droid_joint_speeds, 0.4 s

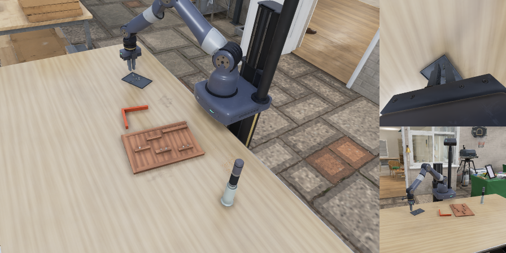R joints 60 61 67 -1 52 23, 331 -481 805, -1 -1 -100, -99 -12 1, 13. Torso joints 500. Base. Camera 844 817 1641, -44 -59 -68, -84 54 8

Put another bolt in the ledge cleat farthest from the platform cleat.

[-0.17, -0.07, 0.22, -0.60, -0.27, 0.63, 0.88, 0.000, 0.000, 0.000, 0.000]
